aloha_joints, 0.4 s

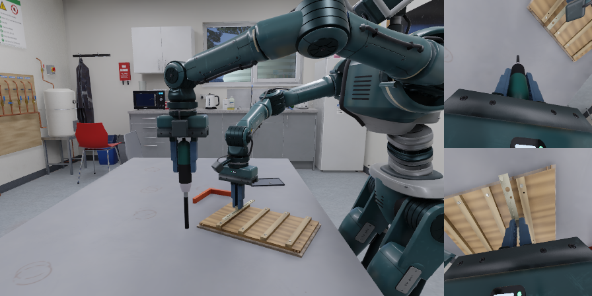R joints 76 -2 -102 64 -98 74 7, 470 63 68, 0 0 -100, 88 -47 0, 7. L joints 106 29 -124 63 -65 75 -64, 591 250 232, 0 0 -100, -100 1 0, 30. Torso joints 429. Base. Camera 451 899 404, 8 -98 -19, -100 -8 -1
[1.855, 0.500, -2.158, 1.099, -1.138, 1.305, -1.111, 0.28, 1.322, -0.035, -1.783, 1.119, -1.710, 1.286, 0.123, 0.06, 0.429, 0.000, 0.000, 0.000]

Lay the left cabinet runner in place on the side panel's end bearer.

[1.857, 0.501, -2.158, 1.101, -1.138, 1.305, -1.110, 0.00, 1.327, -0.031, -1.784, 1.154, -1.713, 1.290, 0.143, 0.00, 0.429, 0.000, 0.000, 0.000]
